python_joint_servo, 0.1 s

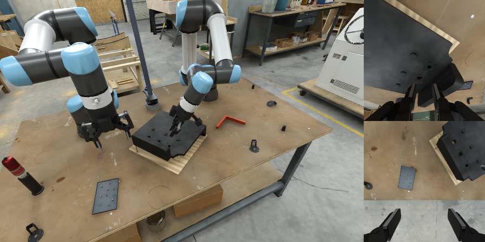R joints 2 5 90 95 90 2, 583 -267 309, 0 0 -100, 0 100 0, 85. L joints 23 16 102 116 62 84, 479 -25 172, -22 -42 -88, 89 -46 0, 31. Camera 1076 -218 724, -72 29 -63, 41 91 -5
right.servo_j([0.035, 0.089, 1.576, 1.665, 1.570, 0.034])
right.gripper.move(0.085)
left.servo_j([0.396, 0.287, 1.772, 2.018, 1.077, 1.473])
left.gripper.move(0.031)

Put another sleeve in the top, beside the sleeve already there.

left.servo_j([0.328, 0.206, 1.861, 1.953, 1.085, 1.338])
